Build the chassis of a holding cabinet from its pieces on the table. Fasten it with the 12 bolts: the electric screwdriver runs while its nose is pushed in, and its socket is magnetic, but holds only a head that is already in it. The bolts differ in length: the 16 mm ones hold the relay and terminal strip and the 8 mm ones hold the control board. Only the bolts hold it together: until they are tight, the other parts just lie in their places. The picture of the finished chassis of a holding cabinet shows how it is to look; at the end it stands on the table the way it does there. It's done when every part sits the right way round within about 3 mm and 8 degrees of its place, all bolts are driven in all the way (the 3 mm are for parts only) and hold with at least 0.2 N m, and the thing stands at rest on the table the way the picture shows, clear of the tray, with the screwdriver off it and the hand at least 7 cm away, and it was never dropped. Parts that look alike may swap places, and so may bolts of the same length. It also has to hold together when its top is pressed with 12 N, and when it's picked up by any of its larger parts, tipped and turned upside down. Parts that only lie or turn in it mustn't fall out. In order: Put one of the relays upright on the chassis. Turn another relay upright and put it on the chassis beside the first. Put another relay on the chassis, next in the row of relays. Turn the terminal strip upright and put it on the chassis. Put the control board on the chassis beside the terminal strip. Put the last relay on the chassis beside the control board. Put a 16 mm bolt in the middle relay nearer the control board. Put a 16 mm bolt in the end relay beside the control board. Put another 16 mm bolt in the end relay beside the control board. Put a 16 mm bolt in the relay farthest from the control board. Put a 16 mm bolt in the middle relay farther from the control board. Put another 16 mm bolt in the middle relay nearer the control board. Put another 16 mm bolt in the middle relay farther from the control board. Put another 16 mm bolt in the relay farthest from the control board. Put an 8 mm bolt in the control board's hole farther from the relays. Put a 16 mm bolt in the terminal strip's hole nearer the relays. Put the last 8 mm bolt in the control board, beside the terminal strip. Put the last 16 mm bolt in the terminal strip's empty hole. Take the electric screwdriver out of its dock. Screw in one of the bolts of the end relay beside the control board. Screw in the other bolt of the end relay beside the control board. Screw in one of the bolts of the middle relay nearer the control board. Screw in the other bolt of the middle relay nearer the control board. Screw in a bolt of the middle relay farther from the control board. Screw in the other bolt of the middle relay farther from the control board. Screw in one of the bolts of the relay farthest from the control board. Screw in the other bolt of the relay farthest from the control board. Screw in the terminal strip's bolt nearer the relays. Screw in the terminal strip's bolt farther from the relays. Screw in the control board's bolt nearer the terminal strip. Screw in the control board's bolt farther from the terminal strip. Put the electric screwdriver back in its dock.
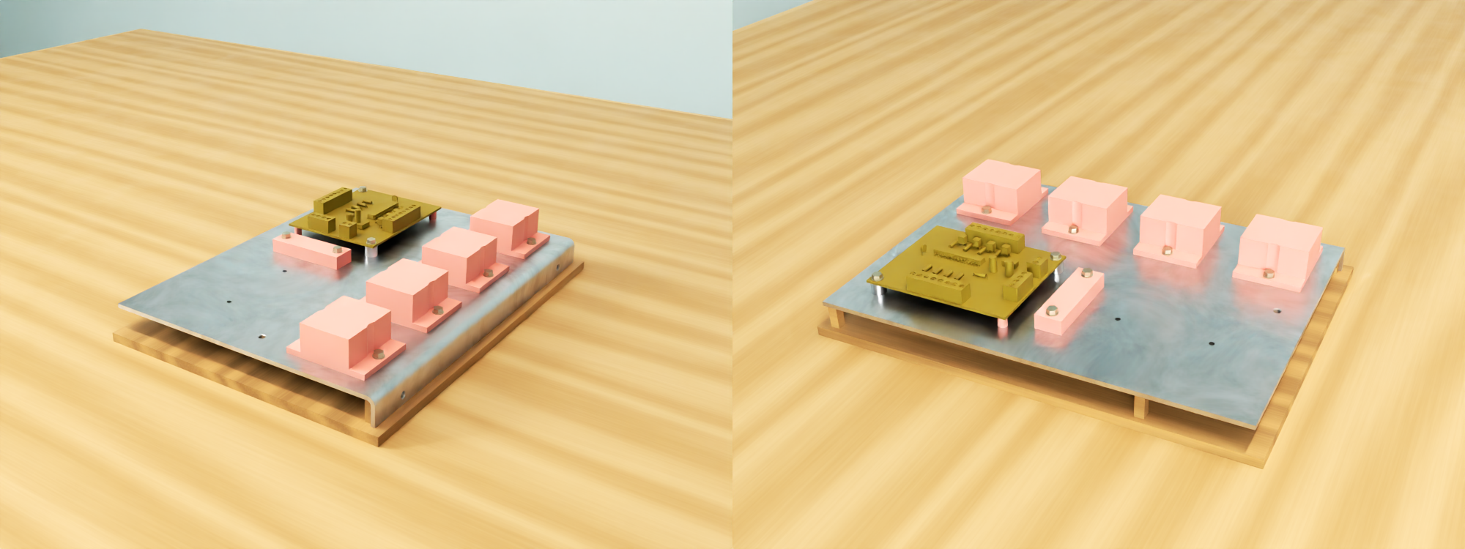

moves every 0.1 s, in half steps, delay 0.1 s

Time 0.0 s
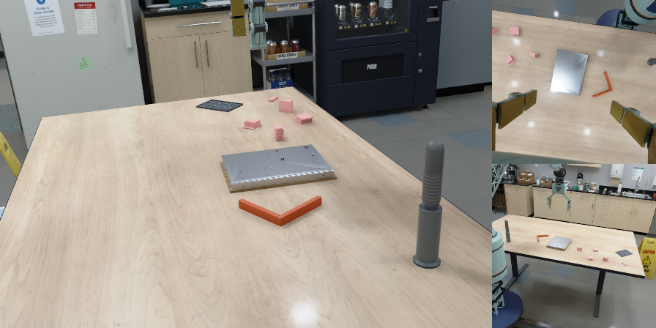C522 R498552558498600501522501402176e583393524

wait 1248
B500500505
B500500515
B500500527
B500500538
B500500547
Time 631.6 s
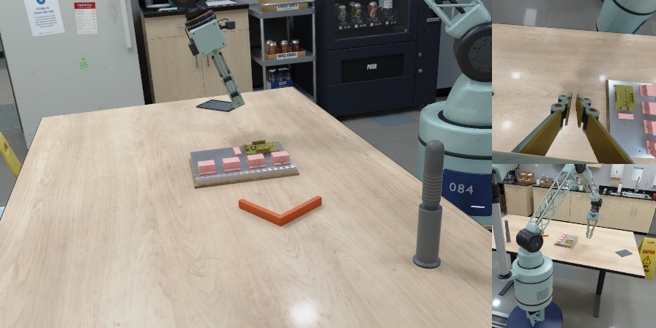C522 R487607641535594501508498400012e539448616

R492504554500536486500
R493504552500538486500
R493504552497538486500
R492508554497538486500
R495506553495538485500
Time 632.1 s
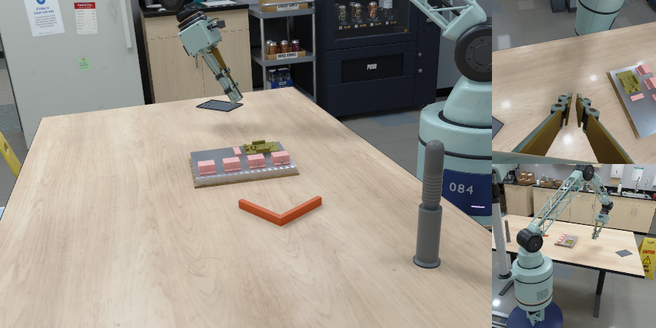C522 R484607655545589487474499403012e532460631

R495506553494538487503
R494508555494536487503
R494508555491538487497
R495510553490538489500
R498510556490538489500
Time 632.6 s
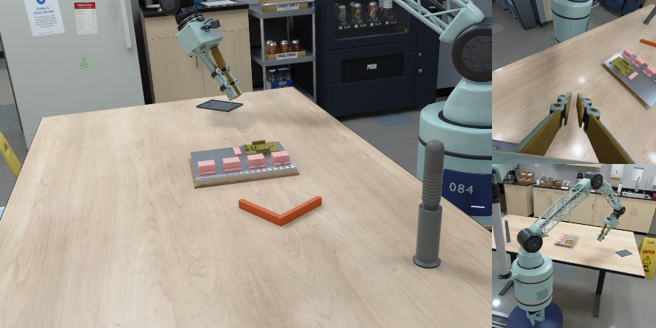C522 R482609669547582467443500418015e528474649

R496510554490538489500
R494512555488538490500
R496510554486538491500
R496512554488540493500
R496512554487540494500
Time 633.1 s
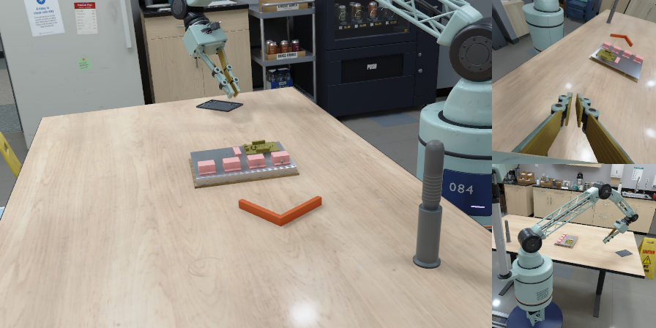C522 R481611683540574446419500441011e530489669

R497514553487540494500
R499512554486538496500
R497512553485540498500
R499514554485540498500
R500516552484540499500
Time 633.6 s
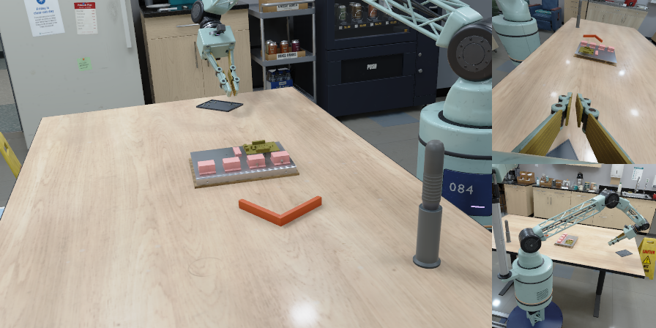C522 R480613697522566428404501471011e537501687

R499514554484540499500
R499514554486540500500
R498516551485540502500
R499516549486540503500
R500516552486542503500
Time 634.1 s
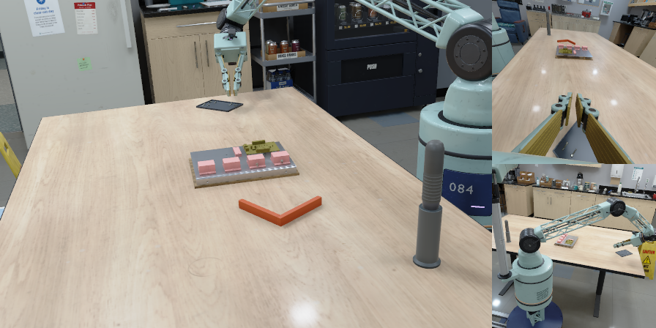C522 R480617711497555417400501504011e547510702

R501514550485542505500
R500518552487542506500
R499516549487540506500
R499514549489540507500
R499516547490540508500
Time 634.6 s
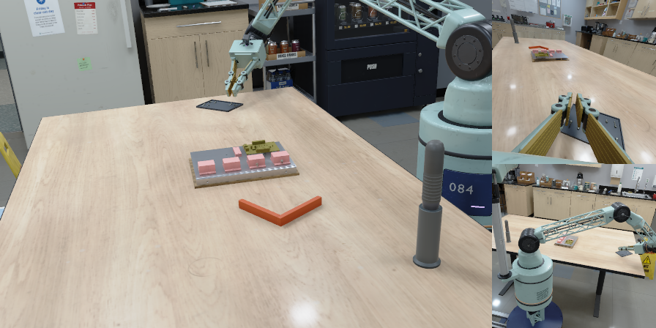C522 R480621724467544416407502537011e560515714

R499520542490536508500
R499528535493530507500
R499532521497520505500
R500526507
R499518502
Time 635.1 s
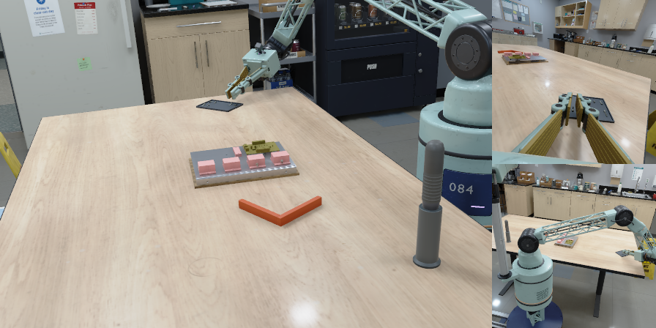C522 R480627734443534425421500561011e570518721

R498508499501500498500
hold
hold
hold
hold
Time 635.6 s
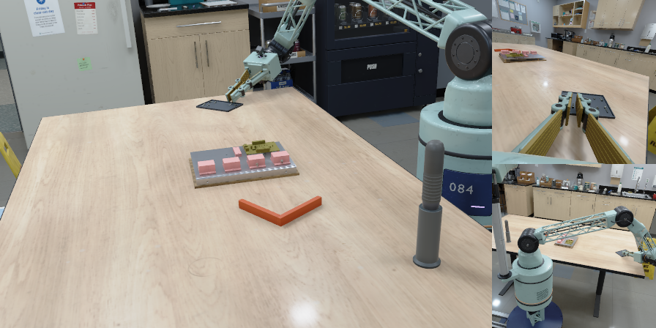C522 R480629733443535426421501561011e570518721

hold
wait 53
R500504500500502500500
R500508500
R500510500500502500500
R500510500500502500500
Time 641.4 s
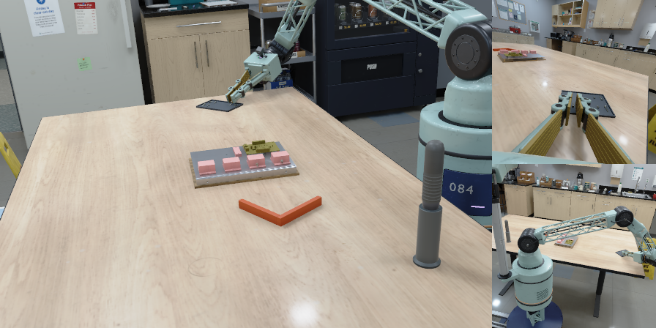C522 R480630733442535426421501562011e570518721

R500508500
R500506500
hold
R500502500500500500489
R500500500
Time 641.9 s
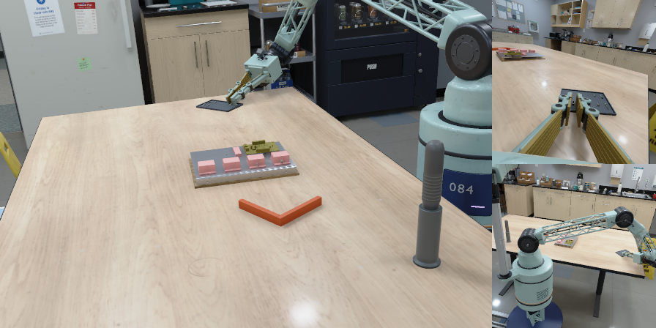C522 R480631733442535427422501562011e570519721

hold
hold
hold
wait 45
R500494500
R500486500
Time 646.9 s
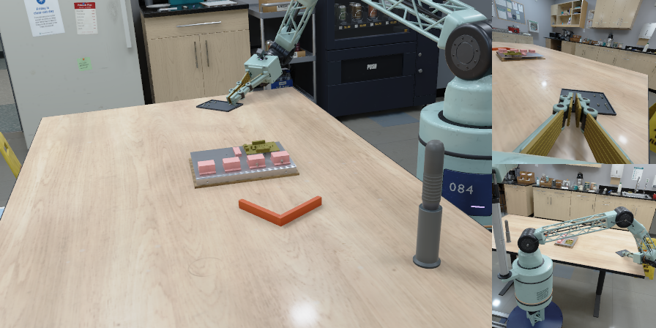C522 R480631733442535427422501562006e570519721

R500474488504498498500
R500464469508496495500
R501462439513492491500
R503464417517486485500
R501470401521482482500
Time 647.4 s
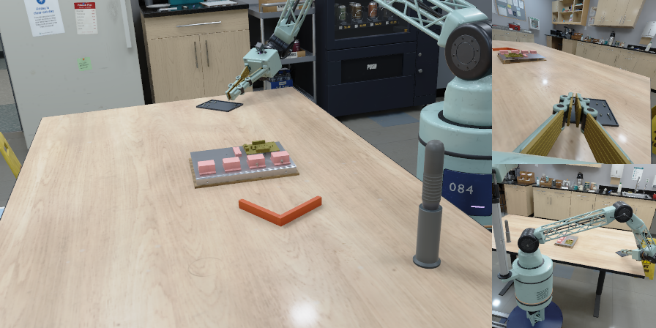C522 R480625727443539427421500561006e569508716

R501472397523480482500
R501474397523482482500
R500474398523482482500
R500474398522482483500
R499474397523482486500
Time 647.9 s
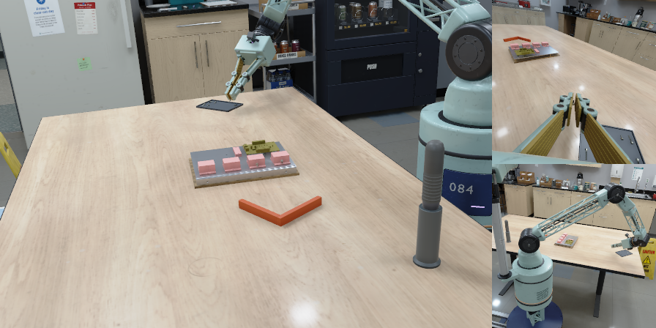C522 R481618702458558430414500551006e563481696

R500474396523482486500
R500476396523482486500
R501480397525482487500
R501482397524484489500
R501484394524484489500
